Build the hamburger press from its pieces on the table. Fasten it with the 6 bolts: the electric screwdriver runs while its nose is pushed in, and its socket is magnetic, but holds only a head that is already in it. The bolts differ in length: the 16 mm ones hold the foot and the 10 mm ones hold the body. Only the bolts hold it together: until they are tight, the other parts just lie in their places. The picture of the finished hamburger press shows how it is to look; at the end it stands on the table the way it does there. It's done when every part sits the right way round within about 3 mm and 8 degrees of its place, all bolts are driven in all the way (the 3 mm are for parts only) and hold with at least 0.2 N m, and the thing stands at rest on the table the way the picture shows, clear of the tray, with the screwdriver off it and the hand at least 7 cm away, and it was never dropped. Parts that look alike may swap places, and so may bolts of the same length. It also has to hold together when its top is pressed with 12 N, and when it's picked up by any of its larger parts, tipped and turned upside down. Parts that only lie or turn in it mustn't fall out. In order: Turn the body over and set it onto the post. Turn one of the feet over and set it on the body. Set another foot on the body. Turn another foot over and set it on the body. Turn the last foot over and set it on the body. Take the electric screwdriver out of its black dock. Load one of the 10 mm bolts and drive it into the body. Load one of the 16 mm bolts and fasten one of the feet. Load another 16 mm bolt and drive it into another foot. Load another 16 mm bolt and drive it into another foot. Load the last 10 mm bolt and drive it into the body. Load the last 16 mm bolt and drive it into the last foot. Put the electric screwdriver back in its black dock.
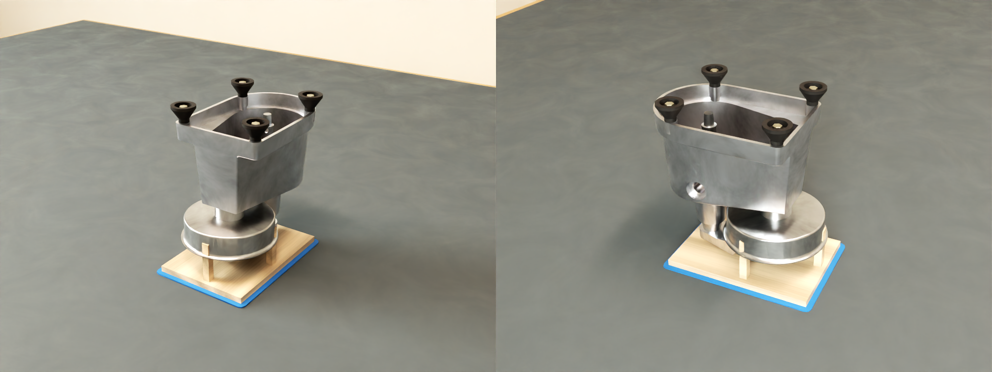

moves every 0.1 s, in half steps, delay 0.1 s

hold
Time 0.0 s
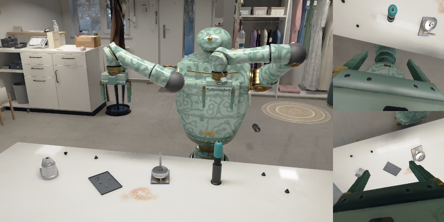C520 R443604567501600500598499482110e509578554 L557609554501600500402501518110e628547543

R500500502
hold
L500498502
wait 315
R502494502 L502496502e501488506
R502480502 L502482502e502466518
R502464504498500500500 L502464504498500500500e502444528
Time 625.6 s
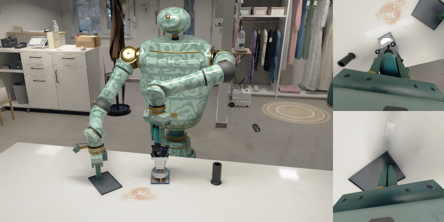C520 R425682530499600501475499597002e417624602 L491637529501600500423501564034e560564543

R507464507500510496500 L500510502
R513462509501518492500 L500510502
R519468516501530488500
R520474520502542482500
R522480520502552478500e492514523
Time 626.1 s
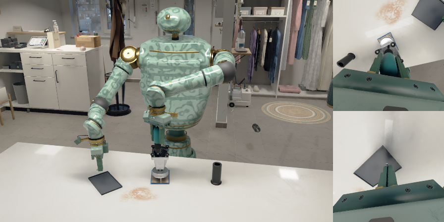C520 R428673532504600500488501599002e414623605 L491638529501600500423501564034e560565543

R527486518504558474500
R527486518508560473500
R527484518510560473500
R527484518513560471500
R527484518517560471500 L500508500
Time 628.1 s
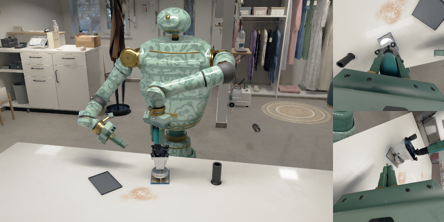C520 R453655554582555485541424450002e404629634 L491638529501600500423501564034e560565542

R522480522549528464500
R520480522551526464500e500502524
R520482520551524464500 L500508500
R522482520551520464500
R522480520553518464500
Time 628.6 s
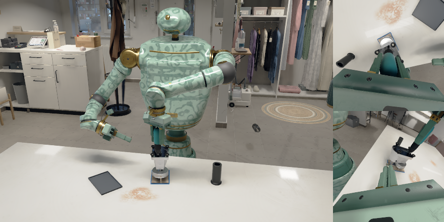C520 R459650560592534482502450413002e403628641 L491639529501600500423501563034e560565542

R523482518549514468500 L498508502500502502500
R525488514543510472500
R530492507532508479500
R534496503523506486500
R532498501511502493500
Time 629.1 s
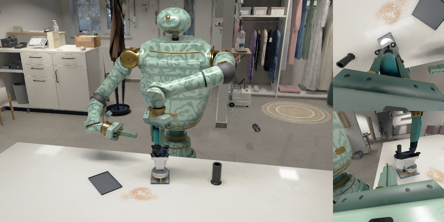C520 R466646564597515481482492402002e403628645 L491639529501600500424501564034e560566542

R528500498504500496500e518514498
R520502496
R512502497
R504502498
hold
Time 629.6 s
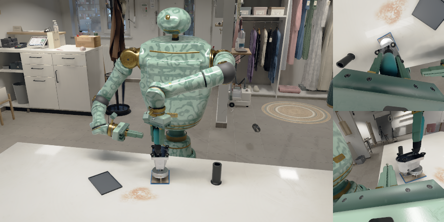C520 R473646564597513481481499402002e406631644 L491639529501600500424501564034e560566542

R500500500
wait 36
L498504500
L498498502
L498488502
L498472500
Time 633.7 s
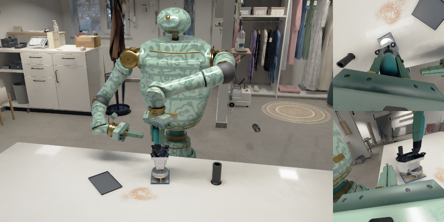C520 R473646564597513481481498402002e407631644 L491638529501600500424501564034e560565542

L498452500
L498432502
L497426508
L492426517
L487432529
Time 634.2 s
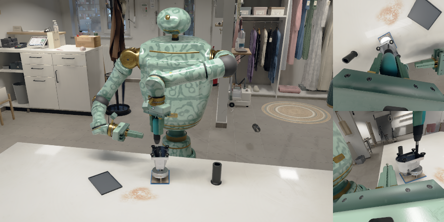C520 R473646564597513481481498402002e407631644 L491625530500600500424500565034e561557543

L480440540
L474450550
L468464564
L466478571
L461486575
